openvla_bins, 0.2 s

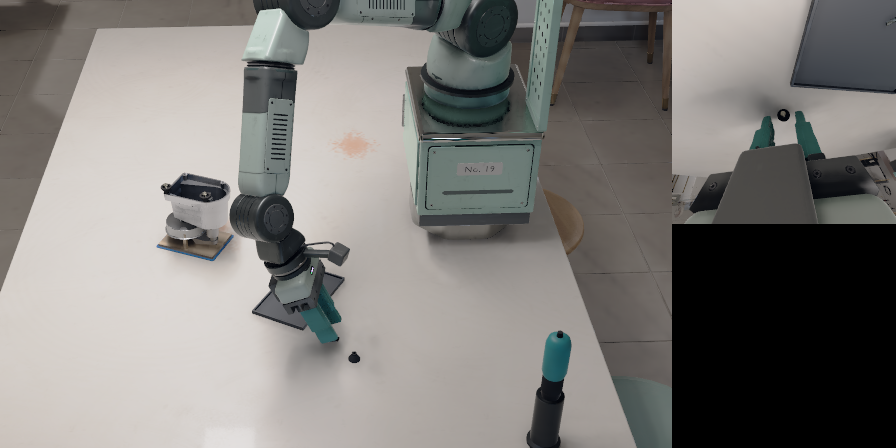R -12 160 1620, 44 77 47, 14 -58 80, 32. Camera 1091, -1 -82 -57

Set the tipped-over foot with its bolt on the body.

129 128 128 122 152 94 87
